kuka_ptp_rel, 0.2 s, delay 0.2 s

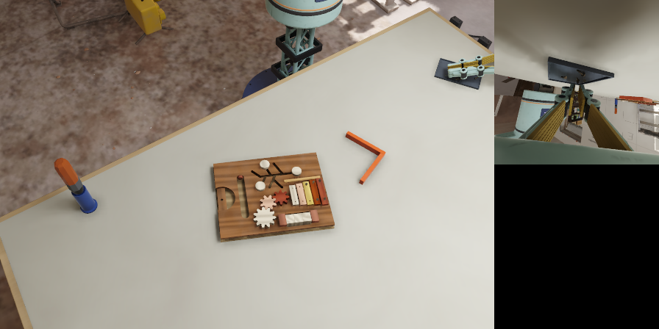R joints -32 85 73 -16 90 -6, 556 228 33, -62 -69 -37, 75 -66 0, 10. Torso joints 295. Base. Camera 1098 -937 1103, -47 29 -83, 54 84 -1

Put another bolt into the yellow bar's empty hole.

PTP_REL {A1 0.00, A2 0.28, A3 -0.42, A4 0.00, A5 0.14, A6 -0.04}
